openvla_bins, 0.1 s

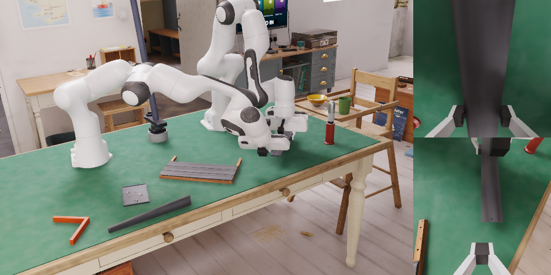R 252 52 1696, 35 48 81, 92 2 -40, 0. L 366 -3 1904, 8 93 36, -92 -7 38, 46. Camera 797, -5 -92 -38

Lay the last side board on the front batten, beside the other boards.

125 129 126 127 127 129 127 124 128 128 128 126 127 135
